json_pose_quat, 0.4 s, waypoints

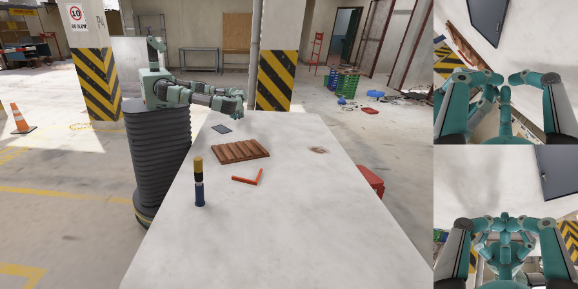R 575 -77 88, 18 55 -82, -69 66 29, 1, tips 0 -10 132, 8 4 130, -7 3 130. L 580 -69 68, -23 -72 -65, 20 62 -76, 12, tips 0 13 132, 12 -6 132, -13 -8 132. Base. Camera -172 -1520 702, 33 82 -47, 93 -38 0
{"right": {"position": [0.575, -0.077, 0.088], "rotation": [0.188, -0.340, 0.891, 0.234], "gripper": 0.001, "thumb": [0.000, -0.010, 0.132], "index": [0.008, 0.004, 0.130], "middle": [-0.007, 0.003, 0.130]}, "left": {"position": [0.580, -0.069, 0.068], "rotation": [0.065, -0.141, -0.898, 0.412], "gripper": 0.012, "thumb": [0.000, 0.013, 0.132], "index": [0.012, -0.006, 0.132], "middle": [-0.013, -0.008, 0.132]}, "base": [0.000, 0.000, 0.000]}

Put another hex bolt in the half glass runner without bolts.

{"right": {"position": [0.573, -0.086, 0.097], "rotation": [0.188, -0.340, 0.891, 0.235], "gripper": 0.000, "thumb": [0.000, -0.009, 0.132], "index": [0.004, 0.001, 0.127], "middle": [-0.003, 0.002, 0.128]}, "left": {"position": [0.588, -0.046, 0.078], "thumb": [0.000, 0.013, 0.133], "index": [0.012, -0.007, 0.133], "middle": [-0.012, -0.007, 0.132]}}
